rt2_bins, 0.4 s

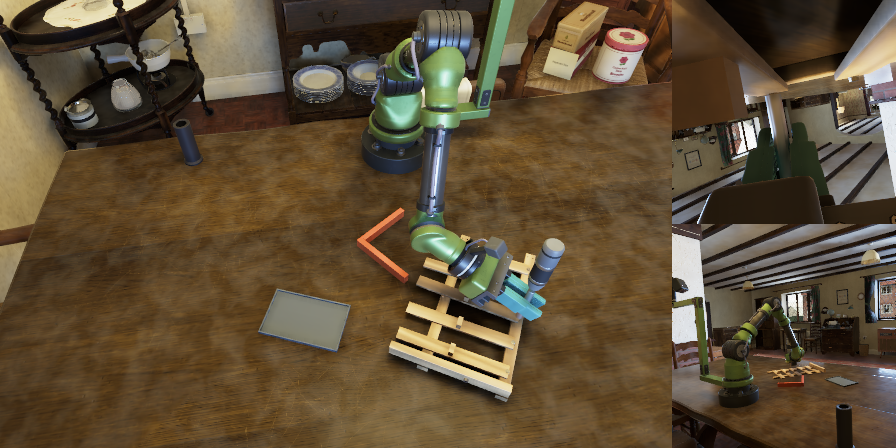R 512 121 818, 56 73 -39, -79 61 2, 15. Camera 884 -242 1508, -66 6 -74, 14 99 -4

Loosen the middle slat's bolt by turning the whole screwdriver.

0 128 129 128 128 128 142 239
